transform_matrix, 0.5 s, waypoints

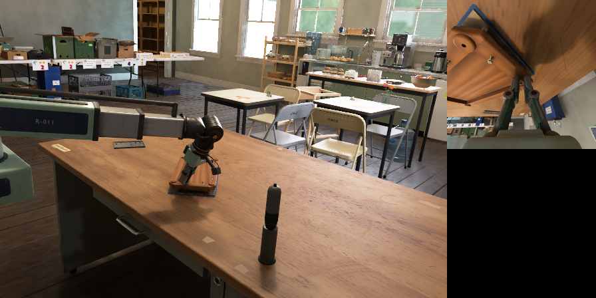R 643 -155 59, -11 43 -90, -98 -21 2, 8. Base. Camera -147 -1109 578, 68 66 -31, 71 -70 6
matrix: 0.181 -0.978 -0.106 0.643 -0.879 -0.209 0.428 -0.155 -0.440 0.016 -0.898 0.059; gripper: 0.008
base: 0.000 0.000 0.000

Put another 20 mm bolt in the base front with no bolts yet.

matrix: 0.182 -0.978 -0.105 0.643 -0.880 -0.209 0.427 -0.154 -0.440 0.015 -0.898 0.066; gripper: 0.013
